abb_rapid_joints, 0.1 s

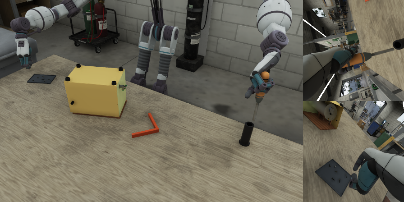R joints 40 49 -19 83 71 -63 -33, 725 -454 90, 0 0 -100, 81 59 0, 2, tips 24 41 133, 27 74 135, 8 54 93. L joints 84 91 -90 78 -153 -7 170, 676 883 305, 64 66 -39, -72 70 0, 0, tips 83 -119 98, 31 -57 105, 7 -54 92. Torso joints 526. Base. Camera 1609 871 856, -71 -39 -58, -48 88 0
T_ROB_R: MoveAbsJ [40.3,48.9,-19.1,82.6,71.3,-62.9,-33.4], vmax, fine, tool0;
T_ROB_R: g_MoveTo 2.4;
T_ROB_R: Set_thumb [23.7,41.2,133.0];
T_ROB_R: Set_index [26.7,74.2,134.8];
T_ROB_R: Set_middle [8.1,53.9,93.0];
T_ROB_L: MoveAbsJ [84.1,91.0,-89.6,78.1,-152.7,-7.4,169.5], vmax, fine, tool0;
T_ROB_L: g_MoveTo 0.0;
T_ROB_L: Set_thumb [83.0,-118.5,98.0];
T_ROB_L: Set_index [31.2,-56.7,105.1];
T_ROB_L: Set_middle [7.4,-53.6,92.0];
Set_torso [525.8];
Set_base [0.0,0.0,0.0];

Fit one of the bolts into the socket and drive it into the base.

T_ROB_R: MoveAbsJ [40.3,48.9,-19.1,82.6,71.3,-62.8,-33.4], vmax, fine, tool0;
T_ROB_R: g_MoveTo 2.6;
T_ROB_R: Set_thumb [23.6,41.2,133.0];
T_ROB_R: Set_index [26.3,74.4,134.8];
T_ROB_R: Set_middle [8.0,53.9,93.1];
T_ROB_L: MoveAbsJ [84.0,91.1,-89.5,78.3,-153.3,-7.3,170.3], vmax, fine, tool0;
T_ROB_L: Set_thumb [83.7,-117.6,98.8];
T_ROB_L: Set_index [31.2,-55.2,99.4];
T_ROB_L: Set_middle [7.3,-55.5,85.7];
Set_base [0.0,0.1,0.0];
